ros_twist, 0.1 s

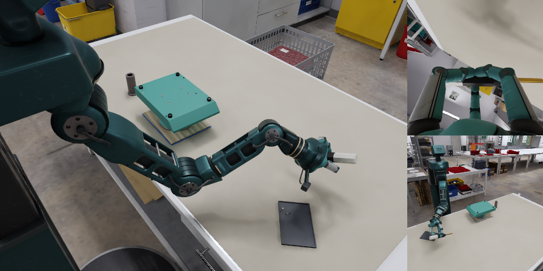R 669 -268 118, 76 -14 -63, 8 99 -12, 16, tips 0 -8 143, 6 4 144, -29 17 153. Base. Camera -33 -556 813, 46 59 -67, 79 -61 1

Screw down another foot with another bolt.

twist: {linear: {x: 0.010, y: 0.005, z: 0.000}, angular: {x: 0.44, y: -0.44, z: -0.33}}
gripper: {position: 0.001}
thumb: {thumb_x: 0.000, thumb_y: 0.000, thumb_z: 0.000}
index: {index_x: 0.000, index_y: 0.000, index_z: 0.000}
middle: {middle_x: 0.000, middle_y: 0.000, middle_z: 0.000}
cmd_vel: {linear: {x: 0.000, y: 0.000}, angular: {z: 0.00}}
